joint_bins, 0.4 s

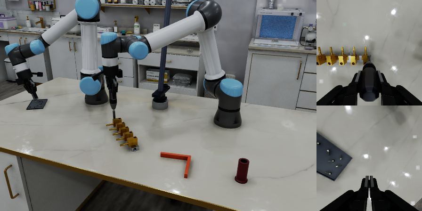R joints -64 -3 127 106 82 133, 349 -639 109, -1 34 -94, 33 89 32, 3. L joints 50 18 92 110 90 8, 344 -127 190, -1 0 -100, -67 -74 0, 34. Camera 1453 545 674, -86 -33 -39, -36 93 1

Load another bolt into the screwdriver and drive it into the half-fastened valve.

147 126 129 119 106 89 0 128 124 120 116 128 128 0
